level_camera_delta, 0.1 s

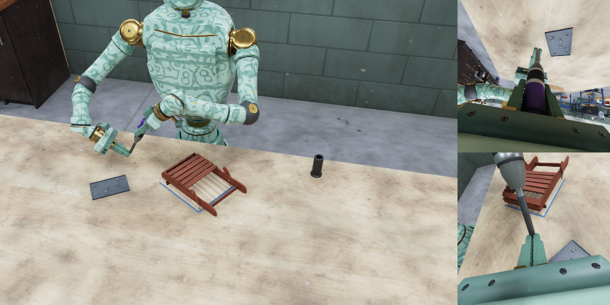R -415 1102 1300, 79 61 -11, -14 0 -99, 2. L -347 976 1291, -74 67 10, -14 0 -99, 32. Base. Camera 1214, 0 65 76, 100 0 0

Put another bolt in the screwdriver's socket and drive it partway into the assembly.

R503497500500500499498 L498502500499500501469
